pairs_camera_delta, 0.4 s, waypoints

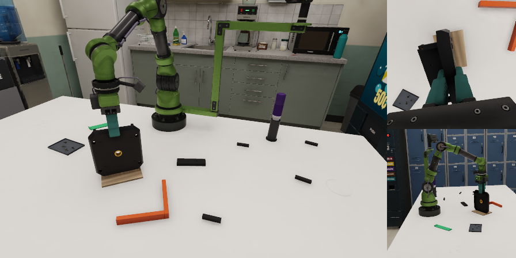R -238 4 629, -3 89 46, 38 44 -81, 18. Camera 468, 3 -88 -47

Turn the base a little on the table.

position x=-6 y=-11 z=-8 rotation rx=-0.1 ry=+5.4 rz=+2.8 grip=-17
